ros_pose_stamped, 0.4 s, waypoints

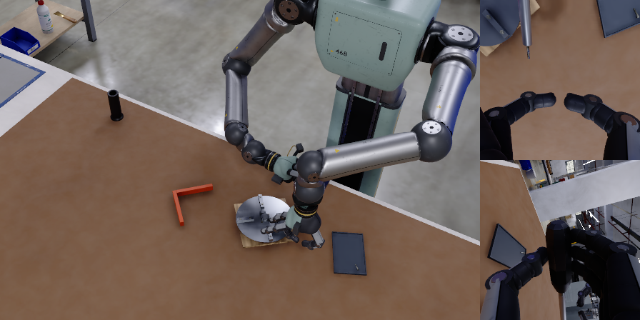R 376 17 162, 9 100 0, 18 -2 98, 23, tips 0 -21 145, 23 20 146, 0 19 146, -23 18 146. L 589 55 154, 0 1 -100, 3 100 1, 8, tips 0 14 129, 23 -101 130, 0 -12 131, -23 -102 130. Base. Camera 1499 333 1477, -61 -32 -73, -48 88 2
right_pose: {position: {x: 0.3756, y: 0.0169, z: 0.1615}, orientation: {x: -0.097, y: -0.700, z: -0.706, w: 0.031}}
right_gripper: {position: 0.0227}
right_thumb: {thumb_x: 0.0000, thumb_y: -0.0213, thumb_z: 0.1448}
right_index: {index_x: 0.0230, index_y: 0.0197, index_z: 0.1461}
right_middle: {middle_x: 0.0000, middle_y: 0.0191, middle_z: 0.1458}
right_ring: {ring_x: -0.0230, ring_y: 0.0183, ring_z: 0.1465}
left_pose: {position: {x: 0.5895, y: 0.0550, z: 0.1537}, orientation: {x: 0.014, y: 1.000, z: 0.004, w: 0.002}}
left_gripper: {position: 0.0084}
left_thumb: {thumb_x: 0.0000, thumb_y: 0.0139, thumb_z: 0.1291}
left_index: {index_x: 0.0230, index_y: -0.1011, index_z: 0.1303}
left_middle: {middle_x: 0.0000, middle_y: -0.0122, middle_z: 0.1307}
left_ring: {ring_x: -0.0230, ring_y: -0.1023, ring_z: 0.1296}
base: {forward: 0.0000, left: 0.0000, turn_left: 0.000}

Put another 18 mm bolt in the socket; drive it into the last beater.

right_pose: {position: {x: 0.3753, y: -0.0108, z: 0.2089}, orientation: {x: -0.254, y: -0.661, z: -0.683, w: 0.180}}
right_gripper: {position: 0.0076}
right_thumb: {thumb_x: 0.0000, thumb_y: 0.0067, thumb_z: 0.1318}
right_index: {index_x: 0.0230, index_y: 0.0048, index_z: 0.1410}
right_middle: {middle_x: 0.0000, middle_y: 0.0055, middle_z: 0.1409}
right_ring: {ring_x: -0.0230, ring_y: 0.0041, ring_z: 0.1408}
left_pose: {position: {x: 0.5919, y: 0.1321, z: 0.1579}, orientation: {x: 0.050, y: 0.999, z: 0.003, w: 0.001}}
left_gripper: {position: 0.0119}
left_thumb: {thumb_x: 0.0000, thumb_y: 0.0155, thumb_z: 0.1294}
left_index: {index_x: 0.0230, index_y: -0.1022, index_z: 0.1292}
left_middle: {middle_x: 0.0000, middle_y: -0.0138, middle_z: 0.1309}
left_ring: {ring_x: -0.0230, ring_y: -0.1025, ring_z: 0.1295}
base: {forward: 0.0001, left: 0.0001, turn_left: 0.000}
